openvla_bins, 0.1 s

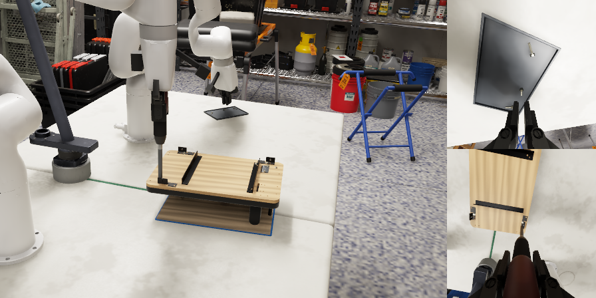R -137 -91 1006, -3 91 41, 0 41 -91, 34. L 12 -201 1834, 8 83 56, -82 -26 51, 8. Camera 610, 5 -91 -40

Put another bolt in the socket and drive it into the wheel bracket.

128 128 128 128 128 128 0 128 128 128 128 128 128 26
